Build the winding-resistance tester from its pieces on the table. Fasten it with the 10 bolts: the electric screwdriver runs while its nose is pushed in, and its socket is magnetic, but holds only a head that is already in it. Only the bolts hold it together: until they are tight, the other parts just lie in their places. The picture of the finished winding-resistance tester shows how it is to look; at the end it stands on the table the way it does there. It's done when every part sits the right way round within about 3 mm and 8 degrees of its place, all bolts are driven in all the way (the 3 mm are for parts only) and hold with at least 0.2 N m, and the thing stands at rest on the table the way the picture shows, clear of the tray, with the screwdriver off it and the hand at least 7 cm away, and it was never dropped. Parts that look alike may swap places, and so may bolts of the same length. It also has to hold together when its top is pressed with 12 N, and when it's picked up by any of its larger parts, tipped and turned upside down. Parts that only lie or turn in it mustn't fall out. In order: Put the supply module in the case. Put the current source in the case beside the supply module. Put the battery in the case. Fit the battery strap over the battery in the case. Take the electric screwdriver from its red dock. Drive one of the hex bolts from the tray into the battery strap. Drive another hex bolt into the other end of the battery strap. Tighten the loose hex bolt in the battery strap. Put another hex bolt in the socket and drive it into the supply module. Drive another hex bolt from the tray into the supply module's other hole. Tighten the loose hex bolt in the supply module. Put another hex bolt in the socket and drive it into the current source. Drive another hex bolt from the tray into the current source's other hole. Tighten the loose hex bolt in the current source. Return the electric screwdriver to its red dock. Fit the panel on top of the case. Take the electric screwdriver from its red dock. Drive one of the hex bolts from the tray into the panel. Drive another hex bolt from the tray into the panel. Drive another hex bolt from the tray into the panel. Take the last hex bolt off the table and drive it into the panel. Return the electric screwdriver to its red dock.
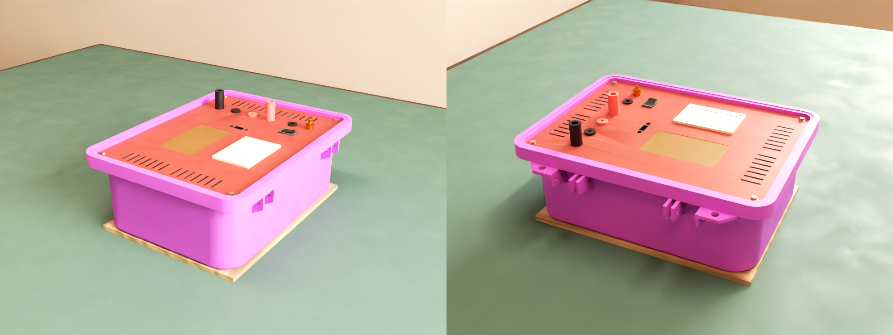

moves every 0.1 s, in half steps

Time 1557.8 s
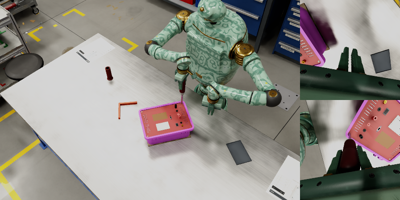C550 R528812538501600499446500416035e484778591 L569839506500600501594500466008e636776480

hold
hold
hold
hold
hold
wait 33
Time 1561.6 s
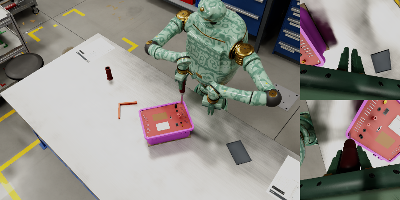C550 R528812538501600499446500416035e484778591 L569839505500600501594500466008e636776480

hold
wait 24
L504498496500500500504
R499502501 L510496487
R500498503 L522492473500500500514
R501490501 L535486458
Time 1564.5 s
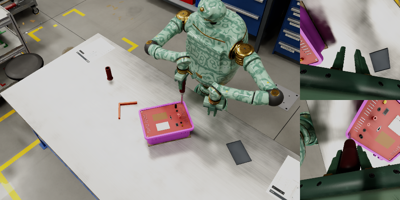C550 R528812538501600499446500416035e483778592 L572838502500600501594500466024e640775481

R501480501 L548480443500500500512
R500462503500502500500 L556476429
R494446508500508500500 L558476427500500500504
R481442518500514500500 L552480436
R464442526500520500500 L542486448
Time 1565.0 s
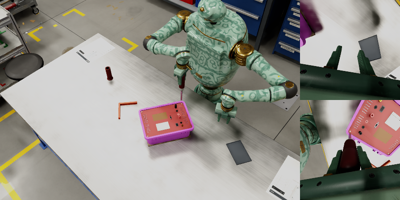C550 R527802540501600499441500419035e481768593 L586833485499600501594501466040e658770489

R447444534500526500500 L527490465
R437450544500532500500 L517494480
R428458550500534500500
R424468551500534500500 L501498499
R423476552501534501500
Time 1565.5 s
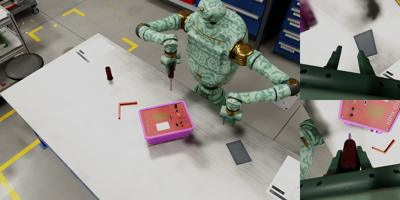C550 R509790551501600498421500439035e470756609 L590831479500600501594501466040e661769491

R421482554501534501500e466490574
R421484554500534500500
R421486554501534499500
R421488557503534500500
R421492557501534501500
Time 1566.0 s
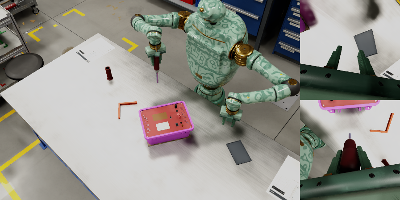C550 R488787566501600499406501467035e463754630 L590831479500600501594501466040e661769491

R420492555499534501500 L501500501
R420494555500534500500
R421494557501534501500
R423494555501534501500
R423496555501534501500
